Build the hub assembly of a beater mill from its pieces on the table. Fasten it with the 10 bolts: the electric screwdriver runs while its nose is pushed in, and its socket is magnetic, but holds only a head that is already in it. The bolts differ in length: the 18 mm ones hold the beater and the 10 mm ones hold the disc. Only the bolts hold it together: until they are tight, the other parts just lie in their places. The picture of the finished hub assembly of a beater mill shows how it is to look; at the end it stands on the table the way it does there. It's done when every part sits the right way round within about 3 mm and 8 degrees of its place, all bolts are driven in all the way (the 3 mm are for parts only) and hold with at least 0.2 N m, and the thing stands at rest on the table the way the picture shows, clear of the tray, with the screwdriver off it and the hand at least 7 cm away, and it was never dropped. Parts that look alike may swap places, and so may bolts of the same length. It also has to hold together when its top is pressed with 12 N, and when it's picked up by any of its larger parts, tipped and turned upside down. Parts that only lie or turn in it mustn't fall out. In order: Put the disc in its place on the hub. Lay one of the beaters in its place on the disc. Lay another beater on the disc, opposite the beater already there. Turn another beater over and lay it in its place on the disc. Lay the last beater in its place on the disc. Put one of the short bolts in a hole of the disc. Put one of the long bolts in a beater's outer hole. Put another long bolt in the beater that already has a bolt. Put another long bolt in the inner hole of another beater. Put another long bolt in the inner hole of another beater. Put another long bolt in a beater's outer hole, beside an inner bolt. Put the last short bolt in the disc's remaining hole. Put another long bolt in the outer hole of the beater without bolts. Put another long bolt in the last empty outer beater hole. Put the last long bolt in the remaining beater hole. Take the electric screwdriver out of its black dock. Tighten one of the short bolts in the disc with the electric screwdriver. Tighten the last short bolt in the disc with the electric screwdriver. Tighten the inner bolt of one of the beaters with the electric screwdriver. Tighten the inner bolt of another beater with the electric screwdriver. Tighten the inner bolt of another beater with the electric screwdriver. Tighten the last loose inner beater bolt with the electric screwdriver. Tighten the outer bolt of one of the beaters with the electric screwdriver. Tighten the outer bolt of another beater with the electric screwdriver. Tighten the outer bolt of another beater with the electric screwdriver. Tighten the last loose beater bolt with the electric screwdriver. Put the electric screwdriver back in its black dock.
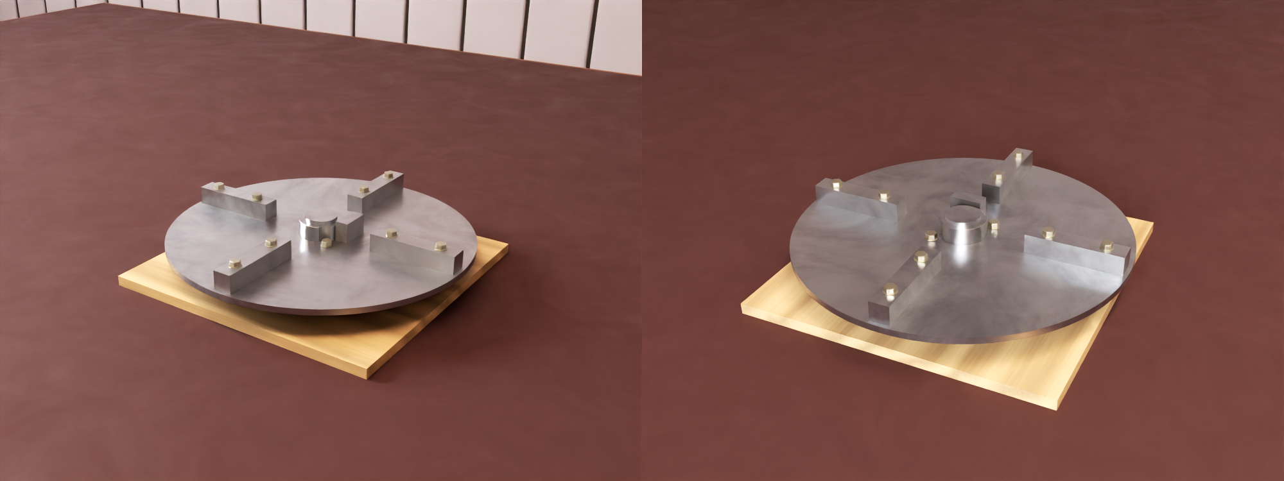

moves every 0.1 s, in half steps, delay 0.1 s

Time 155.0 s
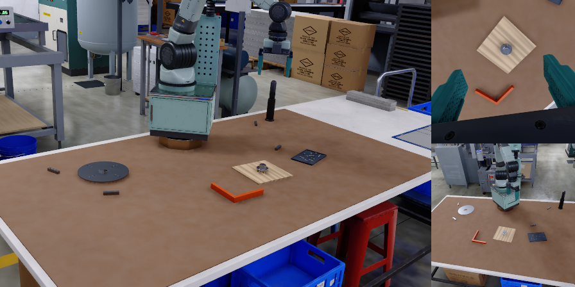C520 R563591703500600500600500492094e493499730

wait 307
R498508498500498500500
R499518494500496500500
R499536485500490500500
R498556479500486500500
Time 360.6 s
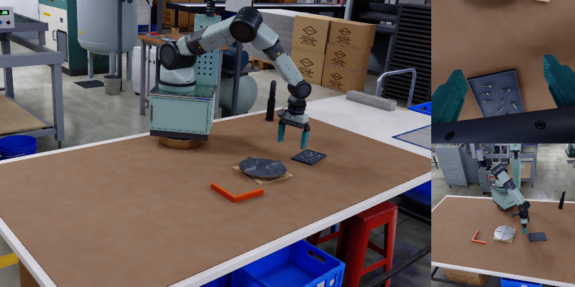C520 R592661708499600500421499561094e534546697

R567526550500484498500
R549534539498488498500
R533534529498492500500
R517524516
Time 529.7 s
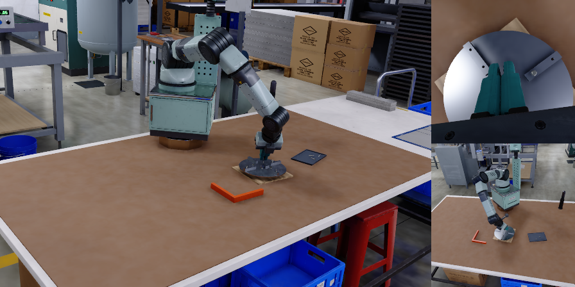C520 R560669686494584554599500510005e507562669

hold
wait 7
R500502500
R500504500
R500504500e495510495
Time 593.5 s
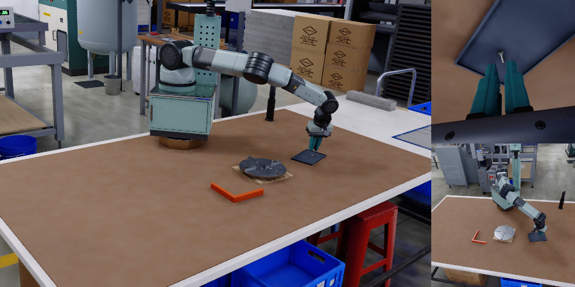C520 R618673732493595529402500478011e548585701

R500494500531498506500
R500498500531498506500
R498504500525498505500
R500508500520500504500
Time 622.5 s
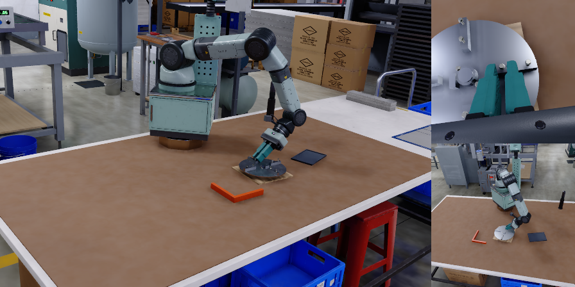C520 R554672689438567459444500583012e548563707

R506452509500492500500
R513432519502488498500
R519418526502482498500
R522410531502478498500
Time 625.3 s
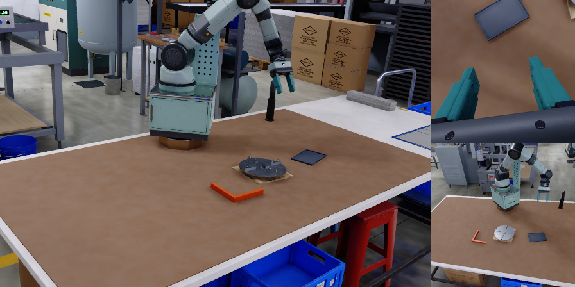C520 R588621766531585457420499441063e532519740

R512500574505462505500
R511500576505462505500
R511500578505460505500
R507500575503462505500
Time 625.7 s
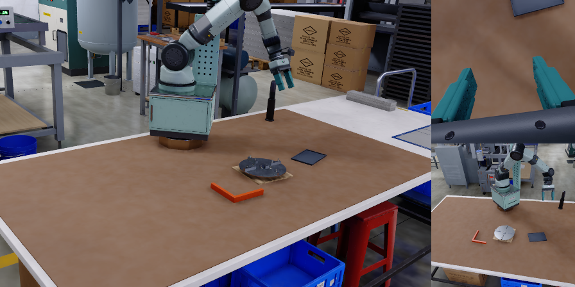C520 R591621782538588471440500420070e535522742

R508500573503464505500
R505500576503462507500
R502500580505460507500
R501500576503462507500
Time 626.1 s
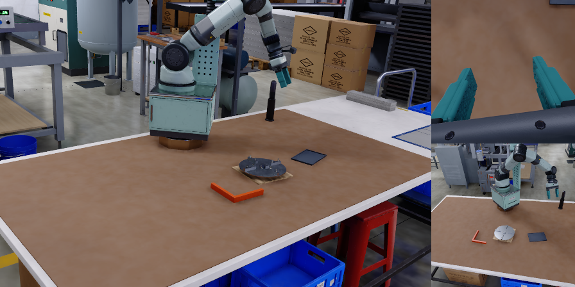C520 R592621798540590484465499406070e538525746

R501500578503462507500e523528515
R499502577501462506500
R497502577501462506500
R492500580501462506500
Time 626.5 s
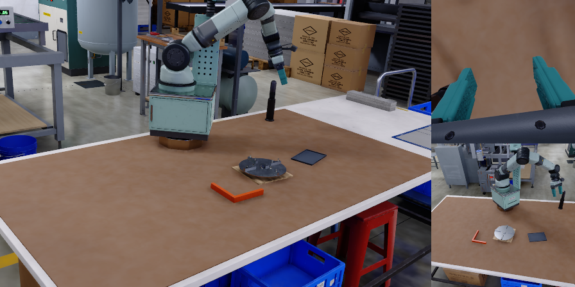C520 R592621815538592496492499400070e543530749

R490500580501462506500
R488500577501462506500
R488500577501462506500
R487500575499464506500e520538535
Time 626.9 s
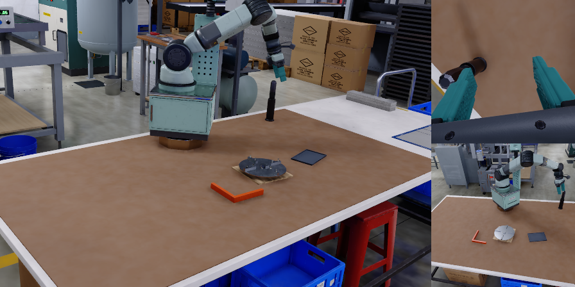C520 R590621832533594507522500402070e547537756

R485502573499464506500
R489504563499468506500
R492504551497474504500e512536531
R493506535498484502500
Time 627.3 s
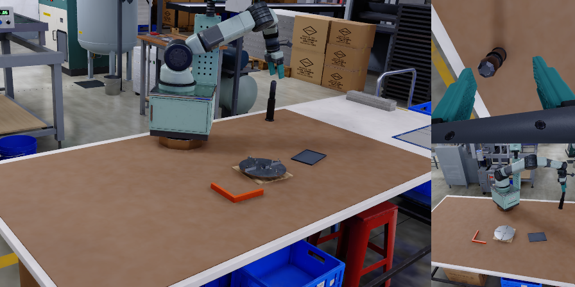C520 R588622847526596513546500411070e550544764

R496506520500492502500e511526508
hold
hold
hold
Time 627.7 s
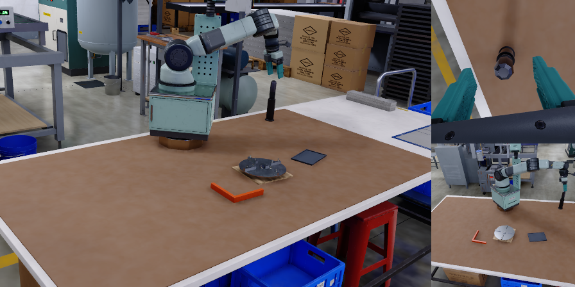C520 R586623852523596514553500415070e552550767

hold
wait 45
R500504502
R500508502500500500491
R500516500e506516499
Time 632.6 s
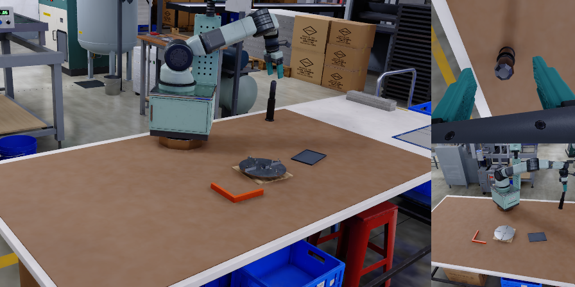C520 R586623853523596514553500415070e552550767

R500524500500502498486
R500534502
R499544504500502500500e512532502
R500548500
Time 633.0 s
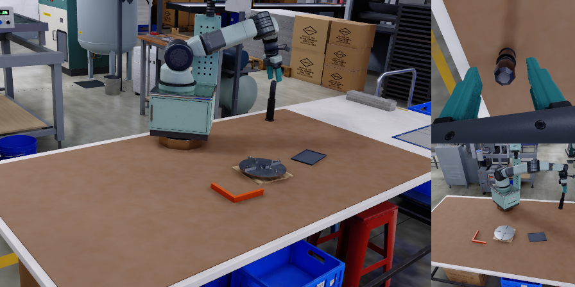C520 R586629853524596514552500415056e553553767

R500552498e512536500
R500550500
R500546500500500500494e510534502
R500538500
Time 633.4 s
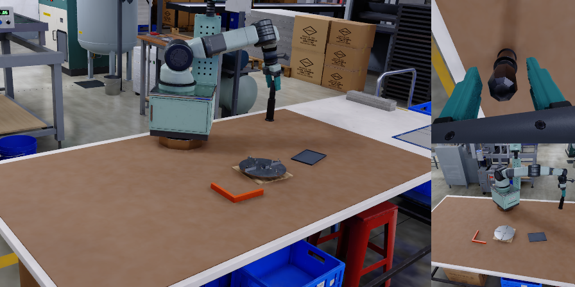C520 R586640853524596514552500414056e556561768

R500530500500500500488
R500520500
R502512500
R502506500
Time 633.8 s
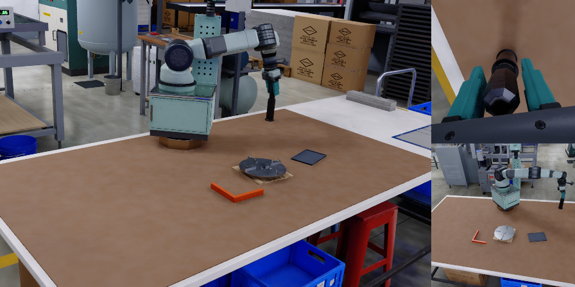C520 R586646853524596514552500414044e557565768

R500504500
hold
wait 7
R500500500500500500460
R500500500500500500460
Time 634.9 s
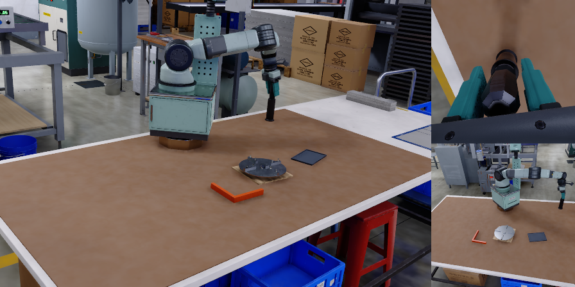C520 R586647853524596514552500414044e557565768

R500500500500500500460
R500500500500500500465
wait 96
R500500500500500500514
R500500500500500500509
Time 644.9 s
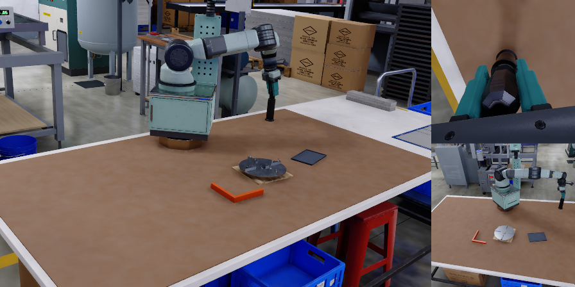C520 R586647853524596514552500414033e557565768

hold
hold
hold
hold
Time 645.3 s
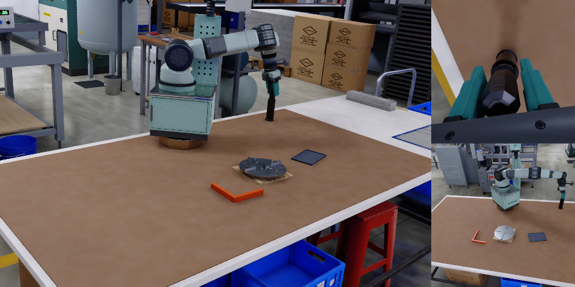C520 R586647853524596514552500414042e557565768

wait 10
R500496500
R500492500
R500486500
R500480500e499496494
R502480500
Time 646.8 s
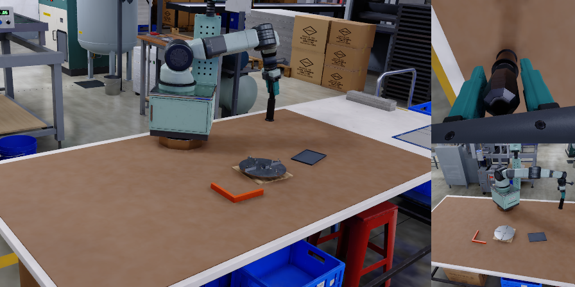C520 R586645853524596514552500414042e557564768

R502482500
R500486500
R500492500
R500496500
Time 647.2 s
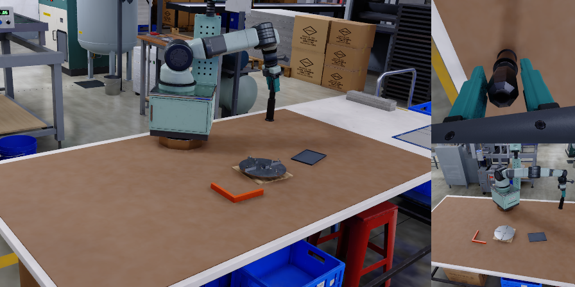C520 R587641853524596514552500414042e556563768

R500496500
hold
hold
hold
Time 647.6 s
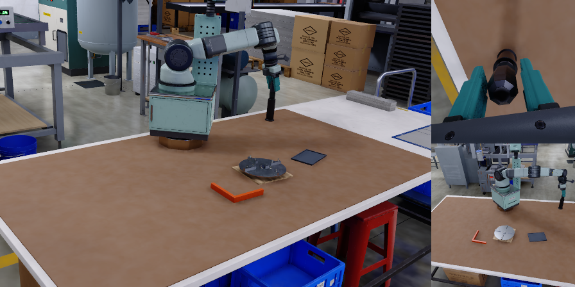C520 R587640853524596514552500414042e556563768

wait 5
R500500500500500500460
R500500500500500500460
R500500500500500500461
hold
hold
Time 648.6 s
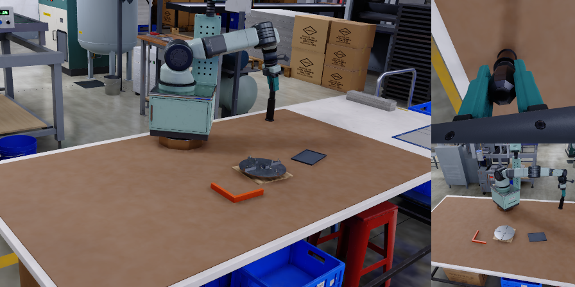C520 R587640853524596514552500414029e556563768

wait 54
R502498500
R502494500
R500486500
R500470500
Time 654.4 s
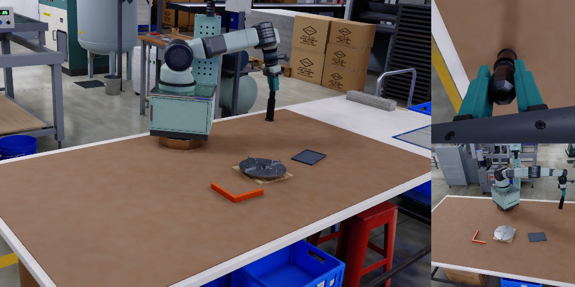C520 R587640853523596514552500414029e556563768

R500456500
R500446500
R498440500
R500438500e493474494
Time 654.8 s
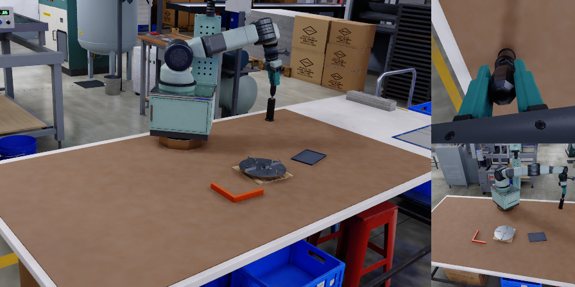C520 R587632853524596514552500414029e555558767

R500438500
R500438500
R500438500
R501444494500502500500
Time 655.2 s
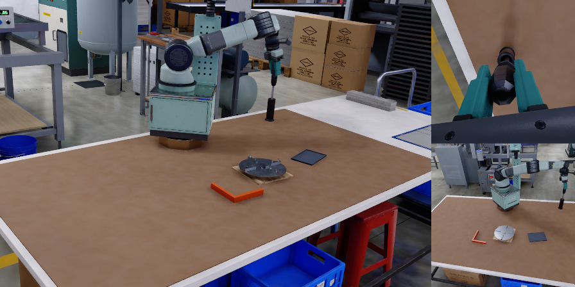C520 R587619853524596514552500414029e553552766

R503450484500506498500e493478486
R509464463500512500500
R516480442500518500500
R518492420500524500500
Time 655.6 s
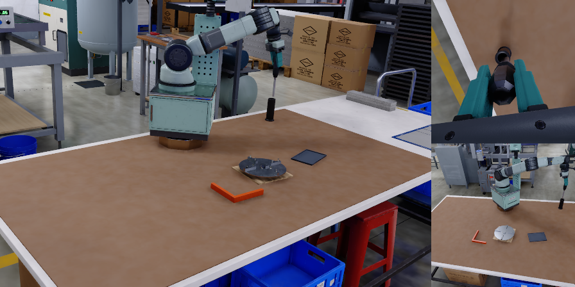C520 R588609849525596513548500412029e551547763

R521502404500530500500
R521506398500532500500e493484425
R517506395500532500500
R514506393500532502500
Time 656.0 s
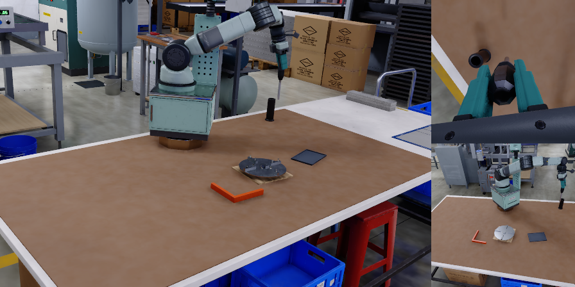C520 R592608830527596508529500404029e550542748

R511506394500532502500
R507506395500530500500e477484432
R503508393498532500500
R501508394500532500500
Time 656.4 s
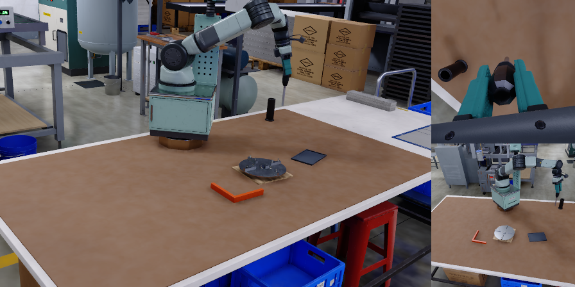C520 R595610807528596502506500400029e546538733

R499508396500532500500e468484438
R494508397500532500500
R490510396500532502500
R488510396500532502500
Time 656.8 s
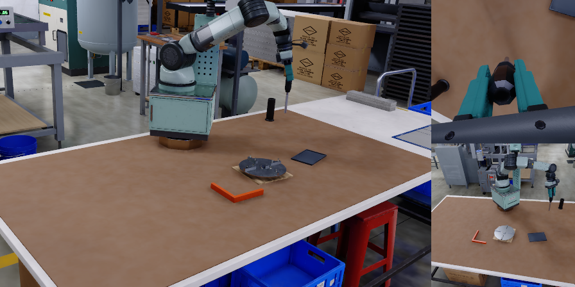C520 R594612784528596495481501402029e539534719

R488510398498532500500e461488449
R485510395498532500500
R480508396500532500500
R478510396500534500500
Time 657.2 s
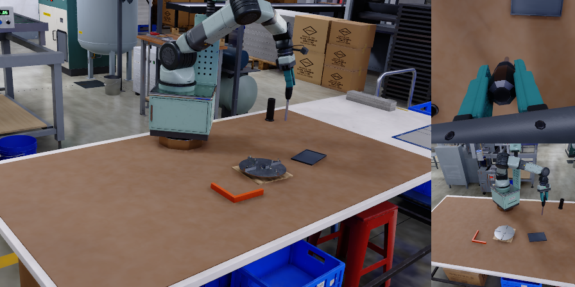C520 R592615761526596488459500409029e530531707

R476510397500534500500e453490458
R471508400500534502500
R469506400500534502500
R467506401500534500500e449490467
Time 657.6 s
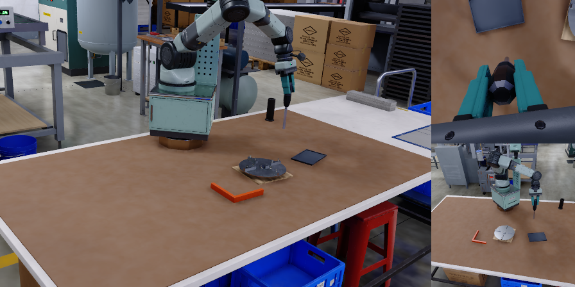C520 R586617739522596483437500422029e519528698

R463508401498534500500
R460508404498534500500
R458508406500536500500
R454508403500538500500e448496473
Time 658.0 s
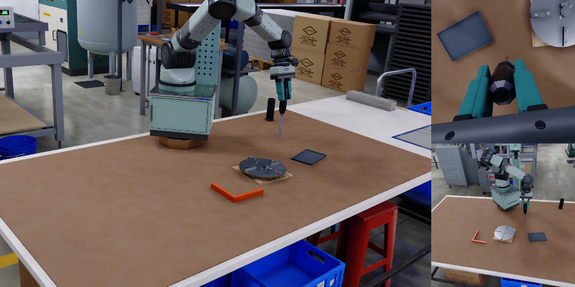C520 R579619718517596477419500441029e508525692

R454508407500536500500
R450510406500536500500
R450508414500534500500
R454510425500532502500
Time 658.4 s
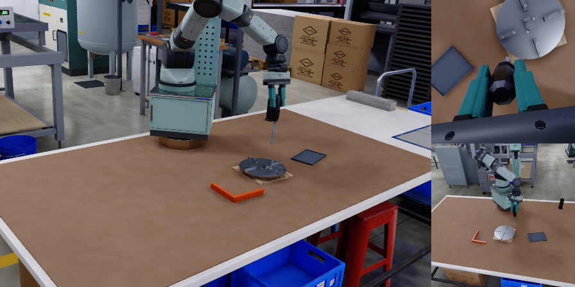C520 R569621698510596474406501465029e496524687

R463510441500526502500
R475508462498516500500e482506490
R486506479498508500500
hold
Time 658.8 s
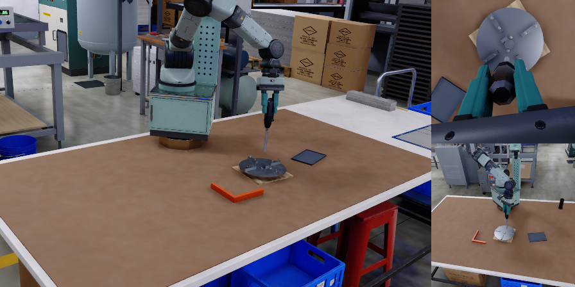C520 R561623684505596473401500483029e490524684

hold
hold
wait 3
Re505484517
Re516464542
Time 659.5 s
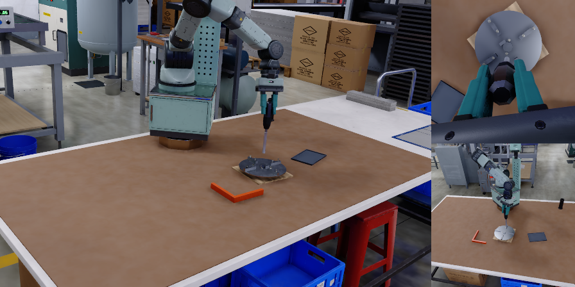C520 R560624684504596472401500485029e490525684

Re521454557
Re525456560
Re523464558
Re523468556
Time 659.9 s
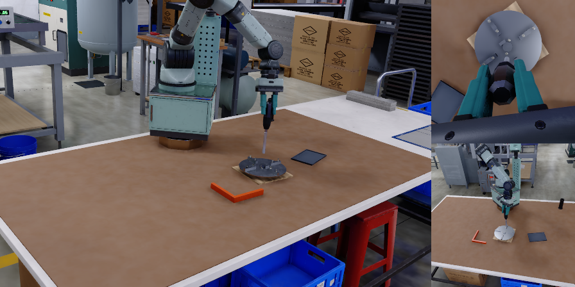C520 R560624684504596472401500485029e494517694

Re524472554
Re523478549
Re523482548
Re516488534
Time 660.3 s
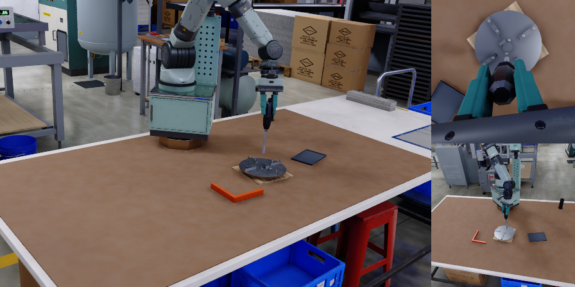C520 R560624684504596472401500485029e499511705

hold
hold
hold
hold
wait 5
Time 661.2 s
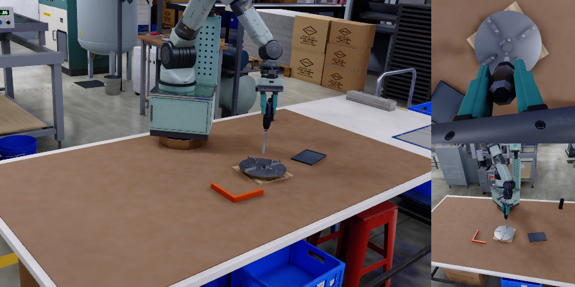C520 R560624684504596472401500485029e501509709

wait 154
R500500500
R500506500
R500516502
R502524502
R502528502
R500526502
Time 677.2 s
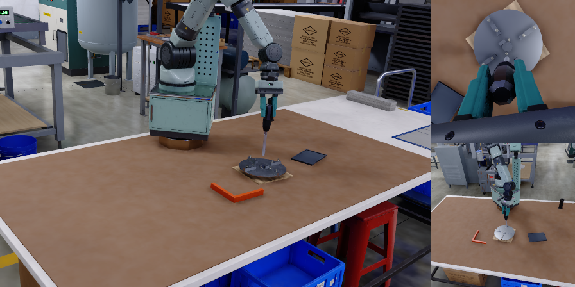C520 R560627684504596472401500485029e503511708

R500516502
R500508500
hold
hold
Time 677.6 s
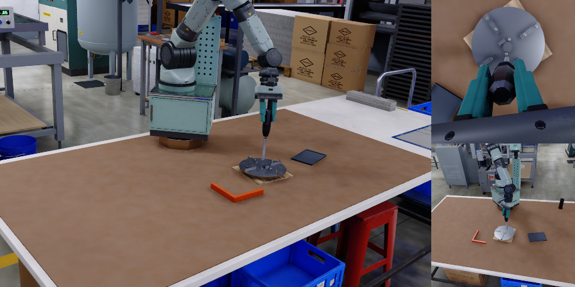C520 R560631684504596472401500485029e505513707

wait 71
R500500498
R501500494
R502500492
R500500490
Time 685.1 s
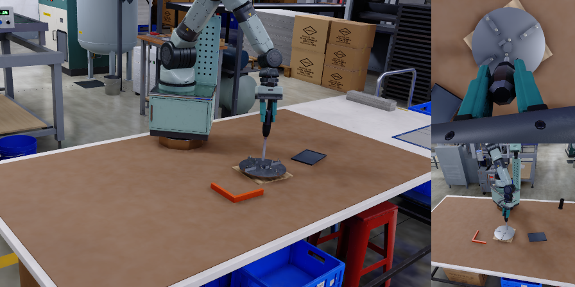C520 R560632683504596472401500485029e505513707

R500502490
R501506494
R501506496
R500504498
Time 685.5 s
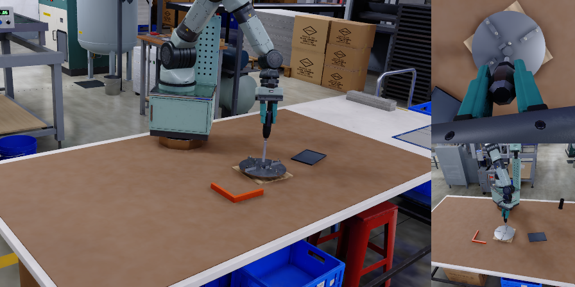C520 R560632682504596472401500485029e506514706

R500502500
R500502500
R500502500
hold
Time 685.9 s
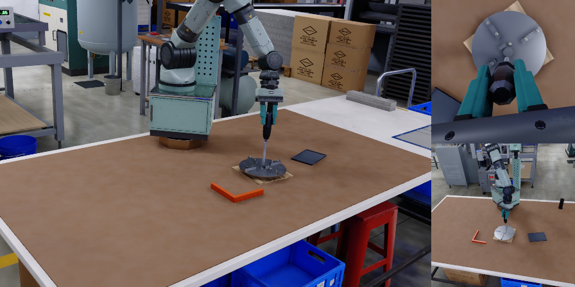C520 R560633681504596472401500485029e506514705

R500500500
R500502500
hold
hold
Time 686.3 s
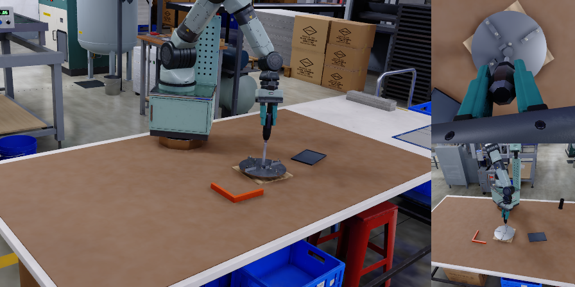C520 R560634681504596472401500485029e507514705

R500500500
hold
hold
hold
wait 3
